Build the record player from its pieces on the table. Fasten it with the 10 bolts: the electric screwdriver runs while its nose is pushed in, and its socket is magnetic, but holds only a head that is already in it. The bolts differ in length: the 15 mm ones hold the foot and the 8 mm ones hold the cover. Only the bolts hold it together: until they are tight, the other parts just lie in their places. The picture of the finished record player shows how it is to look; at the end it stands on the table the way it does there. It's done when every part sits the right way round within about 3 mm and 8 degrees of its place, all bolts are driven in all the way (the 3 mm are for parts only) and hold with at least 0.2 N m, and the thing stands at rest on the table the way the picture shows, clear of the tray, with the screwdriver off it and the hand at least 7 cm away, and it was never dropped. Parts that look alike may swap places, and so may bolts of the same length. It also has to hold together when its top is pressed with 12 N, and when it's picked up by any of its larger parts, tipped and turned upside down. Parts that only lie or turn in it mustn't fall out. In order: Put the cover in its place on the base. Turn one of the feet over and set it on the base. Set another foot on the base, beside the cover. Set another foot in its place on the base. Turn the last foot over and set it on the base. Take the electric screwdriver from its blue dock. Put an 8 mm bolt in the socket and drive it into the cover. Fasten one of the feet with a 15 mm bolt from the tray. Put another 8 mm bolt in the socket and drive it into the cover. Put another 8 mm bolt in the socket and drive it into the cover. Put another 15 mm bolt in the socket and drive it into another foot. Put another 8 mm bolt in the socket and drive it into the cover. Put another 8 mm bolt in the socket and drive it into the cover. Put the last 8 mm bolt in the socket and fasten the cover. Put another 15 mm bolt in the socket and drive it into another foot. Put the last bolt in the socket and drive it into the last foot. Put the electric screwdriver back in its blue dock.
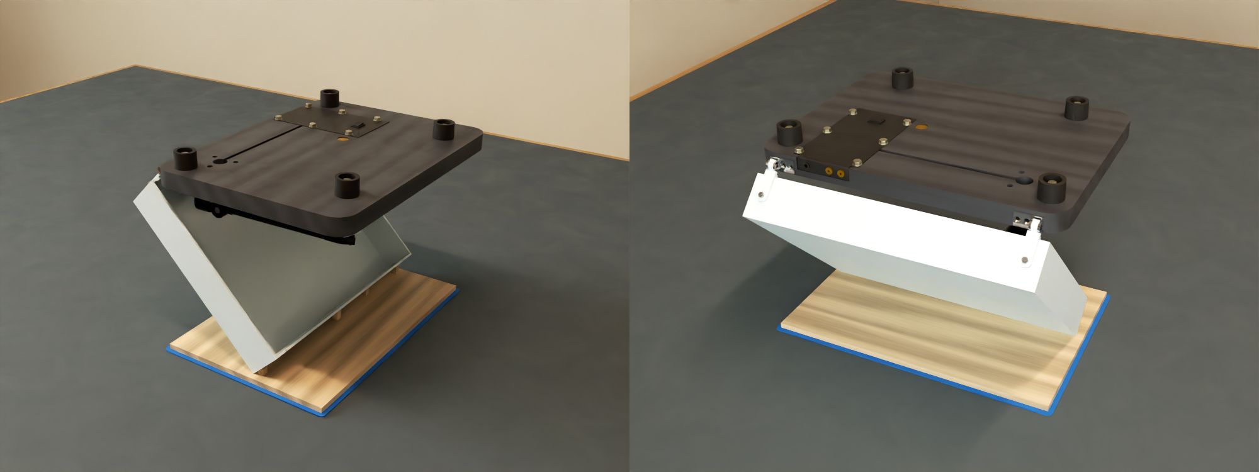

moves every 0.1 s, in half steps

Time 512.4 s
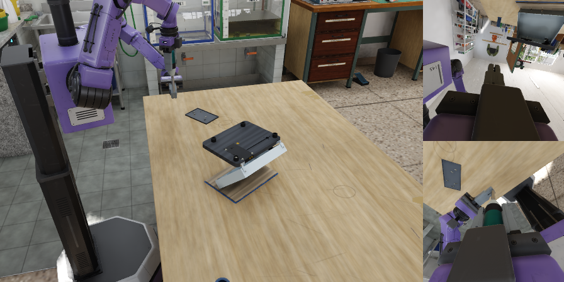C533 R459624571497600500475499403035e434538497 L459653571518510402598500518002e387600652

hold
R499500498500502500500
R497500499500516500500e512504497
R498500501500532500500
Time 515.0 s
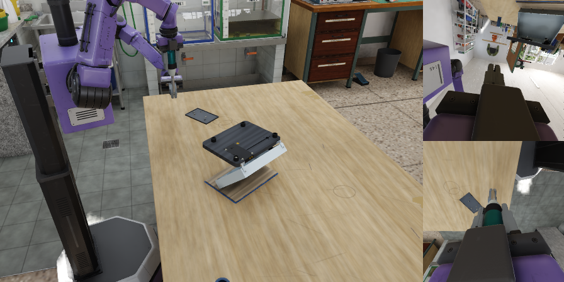C533 R459624572498600503409500458035e429537498 L459652571518510402598500518002e387601652

hold
R499498498498500501500
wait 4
L500500500500500500515
L500500500500500500508
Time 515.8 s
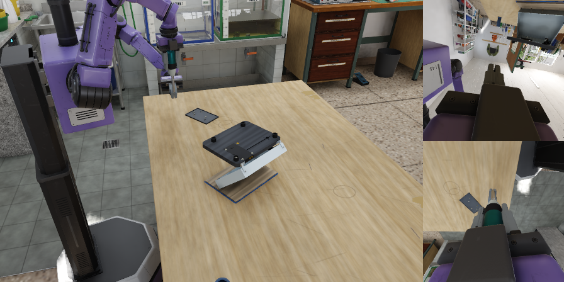C533 R459624572498600502409499458035e429538498 L459652571518510402598500518013e387601652

hold
hold
R500496500
R500488500
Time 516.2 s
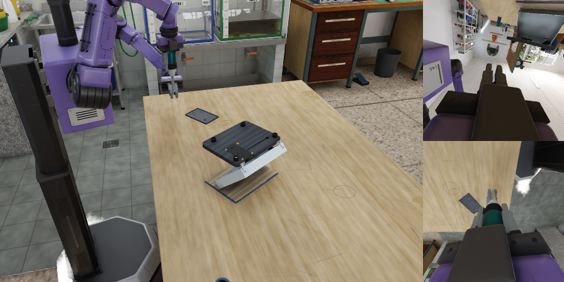C533 R459624572498600502409499458035e429538499 L459653571518510402598500518010e387601652

R499478498
R500468500e502496489
R500466500
R500472500
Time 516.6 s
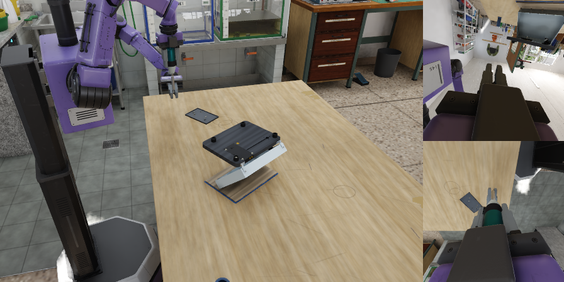C533 R459620572498600502409499458035e429537497 L459652571518510402598500518010e387601652

hold
hold
hold
hold
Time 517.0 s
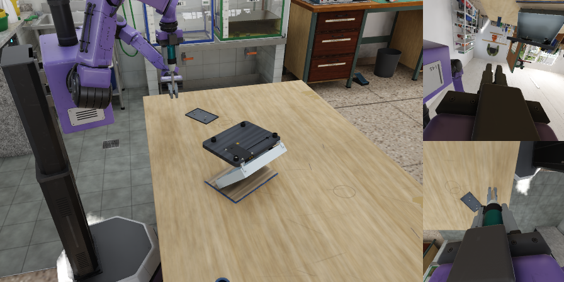C533 R460619572498600502409499458035e429537497 L459653571518510402598500518010e387601652

hold
hold
hold
hold
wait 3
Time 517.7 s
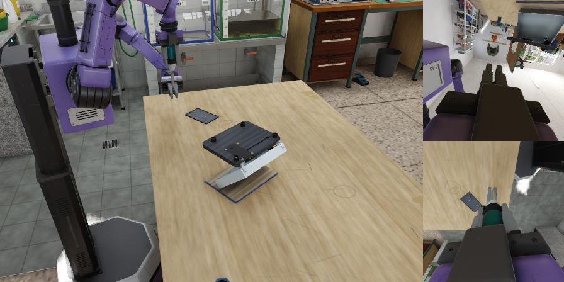C533 R460619572498600502409499458035e429537497 L459653571518510402598500518010e387601652

hold
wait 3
R502498496500498500500 L499502503
R505498489500492500500 L497504507
R515500473500482500500 L495508518502500499500
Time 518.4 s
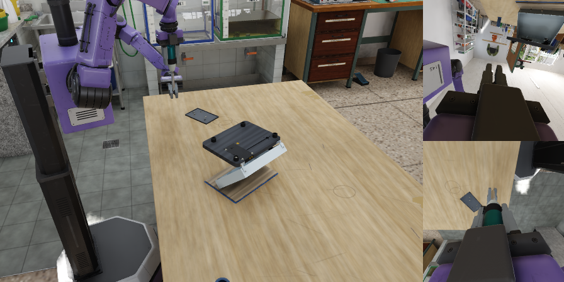C533 R460619571498600502410499456035e430537496 L459653572518510402598500518010e387601652

R529502451500466500500 L493514529505500497500
R545504428499448498500 L494520538512502492503
R558506405499432498500e558500415 L497524541525506483503
R566510387499420498500e583512388 L500526539537510472496
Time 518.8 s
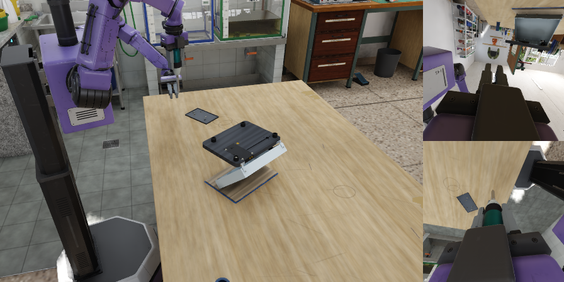C533 R466620561498600501425499434035e434536489 L458656577517516403598494517009e386600653

R571514377499414498500 L505528533551514461500
R574516370498410501500e587534368 L511528527557518452500
R574518370498408501500 L514528524559522445500
R574520370498408501500 L517528525556528440500
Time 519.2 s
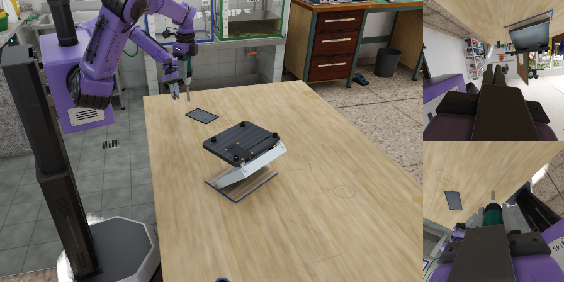C533 R478622541498600500463500407035e447540469 L460660581516538409594467502007e386594652

R575520372497408499500e556560377 L518528526554534437500
R576520373497408499500 L518528526551540436500
R576520371498408501500 L518526526548544436500
R578520369498410501500 L519524528545548438500
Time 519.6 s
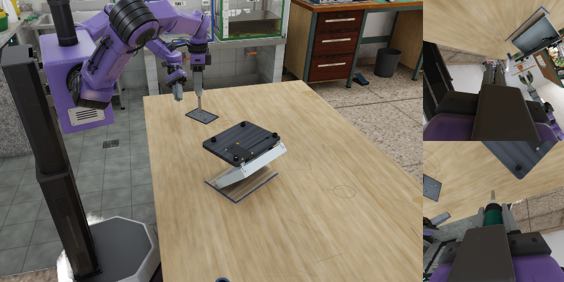C533 R489625522498600499511499401035e455549451 L462665586514556419576441472007e388590651

R575518372498412501500e523584392 L520524525543550439500
R568518383498420501500 L518524526540554441500
R554520402498432501500 L518524526538556442500e515502494
R540520427498450501500 L518524526538560445500
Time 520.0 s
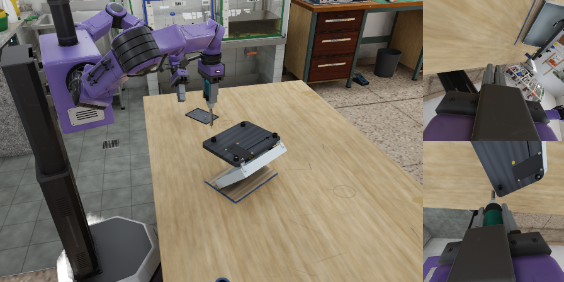C533 R499629505498600499550500413035e458561435 L465669590512568428542431441007e390589649

R525518454498468501500 L518524526538562445500
R513512477 L517524529536564446500
R506506491499492498500 L517522529536566449500
L518524526532568451500
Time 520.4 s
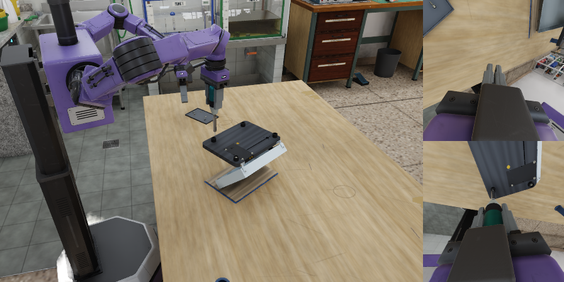C533 R502631500498600498559499419035e459566431 L468673594510578438500438422007e393590648

L520522525533570453500
L520522525532570454500e517514493
L518522526531572457500
L516522528531574460500
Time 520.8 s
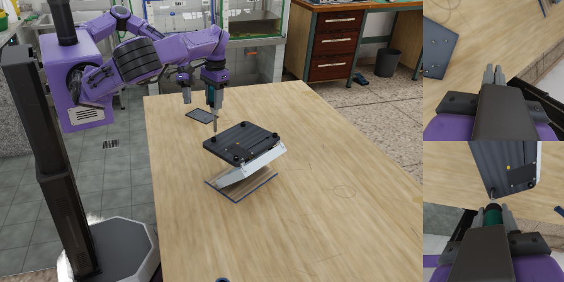C533 R502631500498600498559499419035e459566431 L472676599508585448457456421007e396591647

L517522529529576461500
L517522529528578464500
L518522526528578466500
L518520526526580468500e518520490
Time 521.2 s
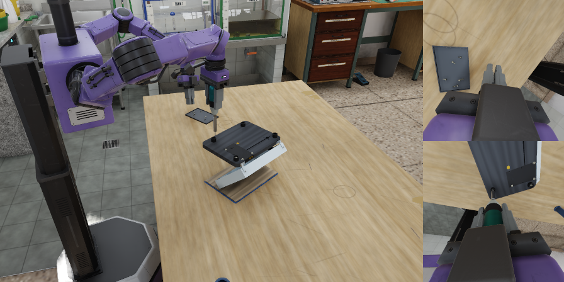C533 R502631501498600498559499419035e459566431 L475679603506591458422478442007e399594646

L518520526526580470500
L518520526524582471500
L518518526525582473500
L518520526525582476500
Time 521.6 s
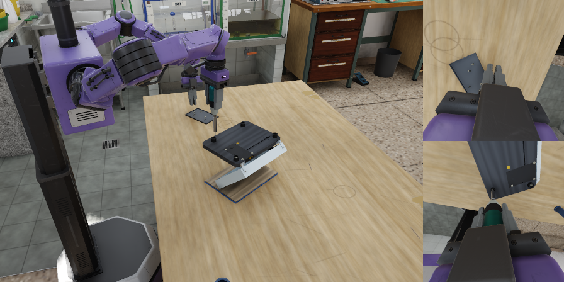C533 R502631501498600498559499419035e458567431 L479682607504595468402497479007e401597644

L518522526523584477500
L518522526523584480500e519524489
L518522526521586481500
L517522525522586483500
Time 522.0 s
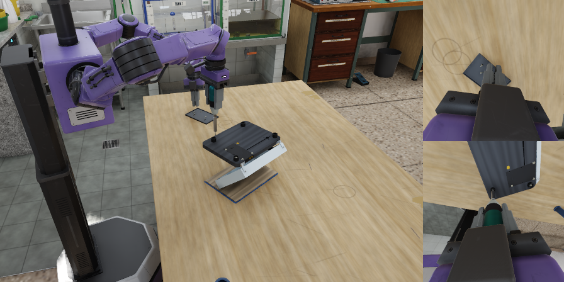C533 R502631500498600498559499419035e459566431 L482685610502598478403508524007e404600642

L517522525521586485500
L518520526521586488500e519524485
L518520526520588491500
L519520528519588492500
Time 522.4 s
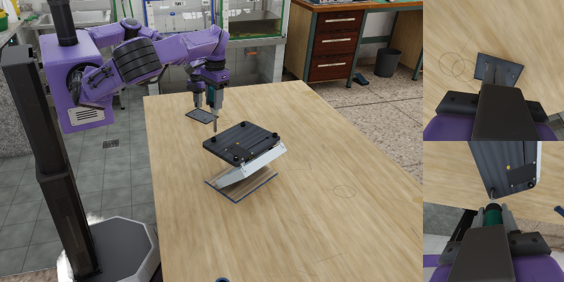C533 R502631500498600498559499419035e459566431 L485688613500599488425508565007e408603640

L519518528519588492500
L518520526518586495500
L516518523517580496500
L514516520513568498500
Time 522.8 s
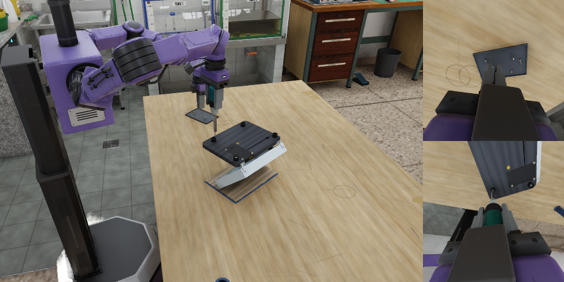C533 R502631501498600498559499419035e458566431 L488691617500600497460503592007e411606637

L511510517510552500500e509518489
L508506512507534500500
hold
L502502503502508499500
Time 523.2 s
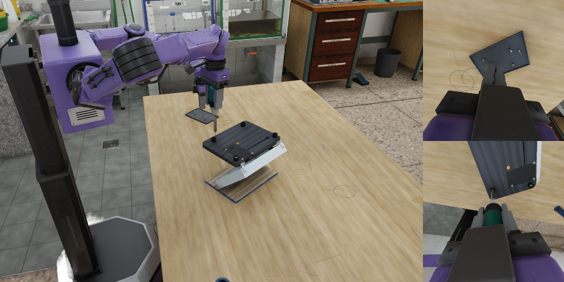C533 R502631501498600498559499419035e459566431 L489692618499600501479499598007e412608636

hold
hold
hold
hold
hold
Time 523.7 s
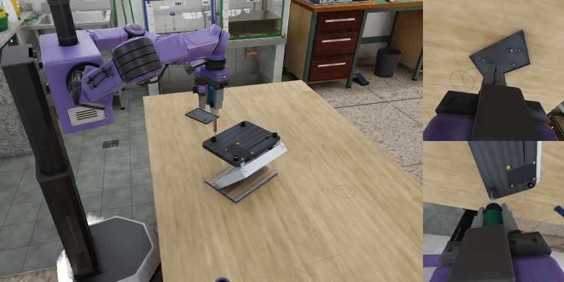C533 R502631501498600498559499419035e459566431 L489693618500600501479499598007e412608636

hold
hold
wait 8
R497500499
R494502499
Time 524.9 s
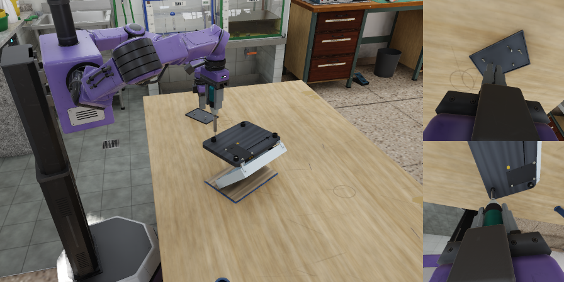C533 R502631500498600498559499419035e459566431 L489693618500600501479499598007e412608636

R493504497
R491506497
R491506497
R493506497
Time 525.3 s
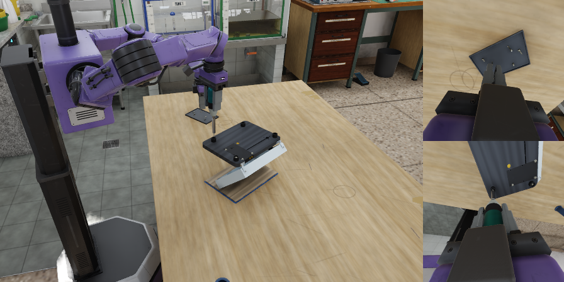C533 R501632500498600498559499419035e458567431 L489693618500600501479499598007e412608636

R497508499
R498508501
R500508500
R503504501
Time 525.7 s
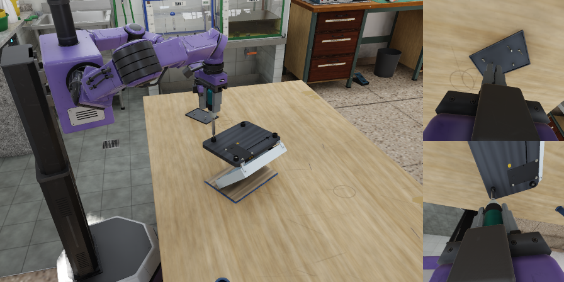C533 R501634500498600498559499419035e458567430 L489693618500600501479499598007e412608636

R505502504
R503500508
R500500510
R493498507
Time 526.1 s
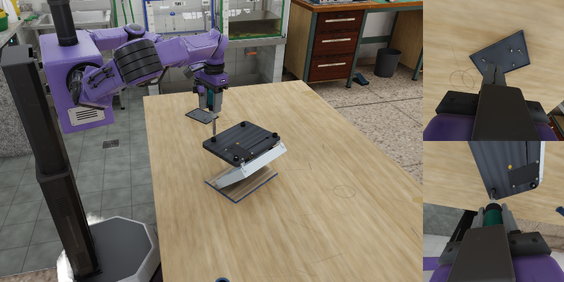C533 R501634501498600498559499419035e459567431 L489693618500600501479499598007e412608636

R488498503
R486496497
R487496495
R492496491
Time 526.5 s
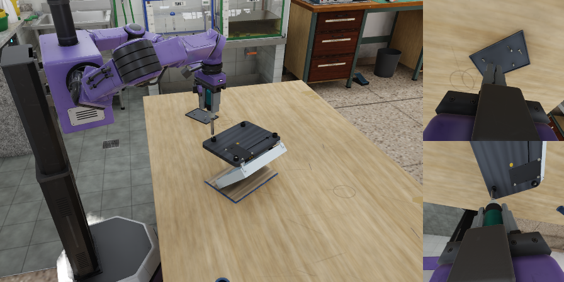C533 R499634501498600498559499419035e458567431 L489693618500600501479499598007e412608636

R496498491
R502498489
R507498488
R509498492
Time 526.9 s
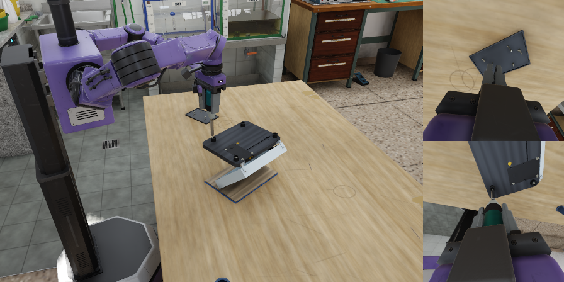C533 R500634499498600498559499419035e458567429 L489693618500600501479499598007e412608636

R511498495e504508499
R511498502
R509498506
R507498510
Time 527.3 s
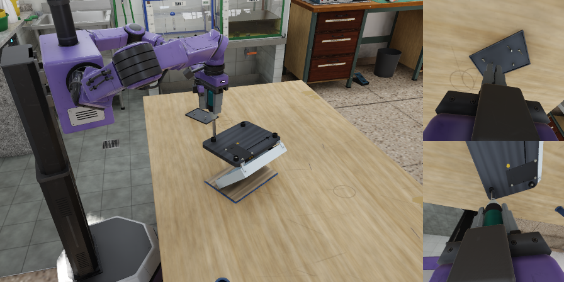C533 R501634499498600498559499419035e459568430 L489693618500600501479499598007e412609636

R501498512
R496498512
R492498510
R490498507
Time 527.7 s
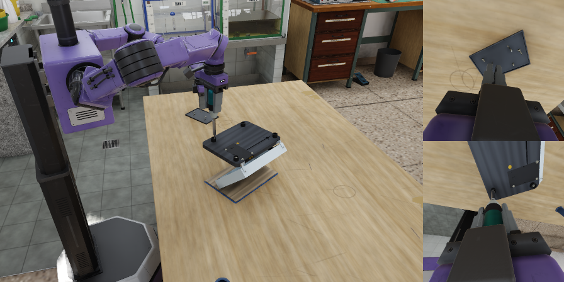C533 R501634501498600497559499419035e459567431 L489693618500600501479499598007e412609636

R489498502
R489496498
R491498494
R492498491
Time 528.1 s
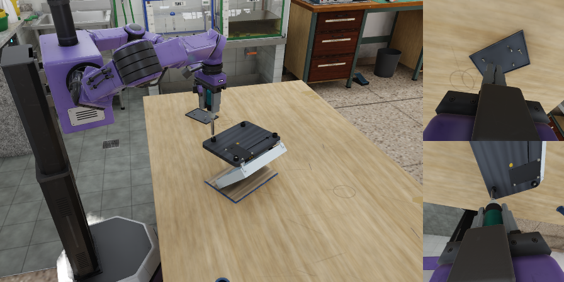C533 R500634501498600498559499419035e459567430 L489693618500600501479499598007e412609636

R495498489
R500496490
R506496491
R508498494
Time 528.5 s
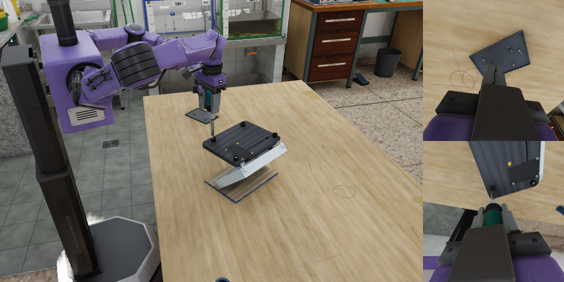C533 R500634499498600498559499419035e458568429 L489693618500600501479499598007e412609636

R511498498
R509498503
R509496506
R506496508
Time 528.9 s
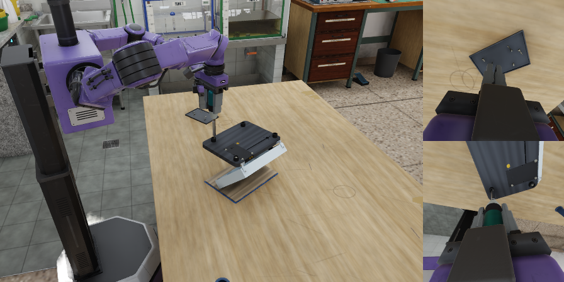C533 R501634499498600498559499419035e459568430 L489693618500600501479499598007e412609636

R501496509
R496498508
R492498503
R492500498
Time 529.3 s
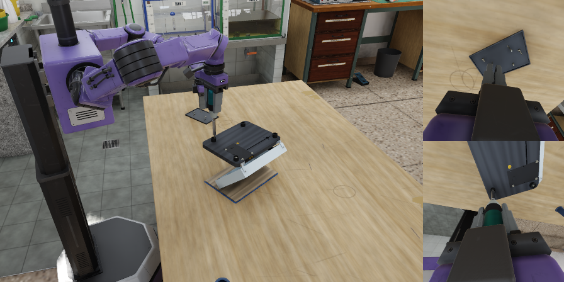C533 R501634500498600498559499419035e459567431 L489693618500600501479499598007e412609636

hold
R496500498
R497500499
R498502501
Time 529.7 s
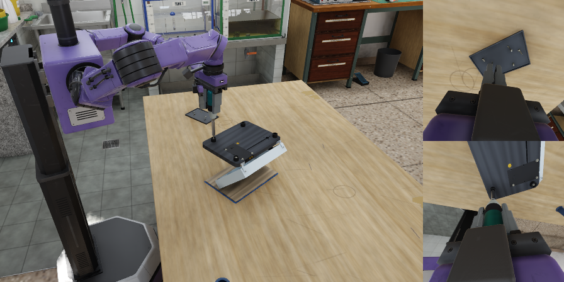C533 R500635500498600498559499419035e459567430 L489693618500600501479499598007e412609636

R498502501
hold
R497502499
hold
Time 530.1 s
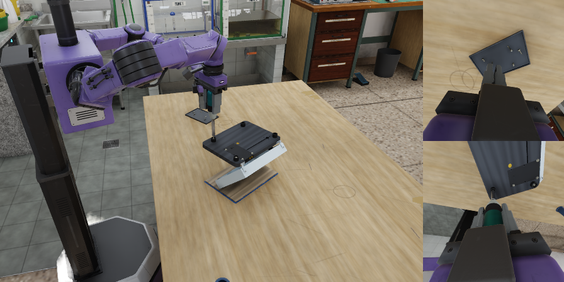C533 R500635500499600498559499419035e459567430 L489693618500600501479499598007e412609636

R499504498
R500498500
hold
hold
